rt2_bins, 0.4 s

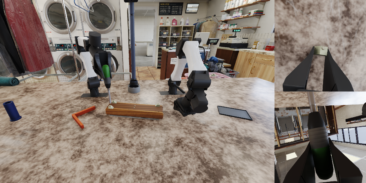R 340 -134 987, 79 48 -39, -52 86 0, 33. L 310 243 783, -38 -12 -92, -28 96 -1, 24. Camera 922 -11 1167, -91 4 -41, 5 100 -1

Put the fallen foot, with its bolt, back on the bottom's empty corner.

0 128 128 128 128 128 128 178 130 129 123 128 129 129 187
